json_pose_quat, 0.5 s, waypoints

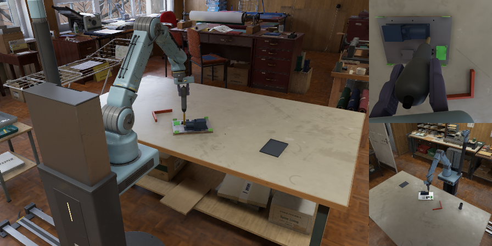R 554 13 981, -17 -19 -97, -76 65 1, 34. Base. Camera -697 -812 1543, 75 49 -44, 53 -85 -2
{"arm": {"position": [0.554, 0.013, 0.981], "rotation": [0.120, 0.417, -0.900, 0.052], "gripper": 0.034}, "base": [0.000, 0.000, 0.000]}

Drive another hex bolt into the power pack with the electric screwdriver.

{"arm": {"position": [0.554, 0.013, 0.975], "rotation": [0.119, 0.417, -0.900, 0.053], "gripper": 0.020}}
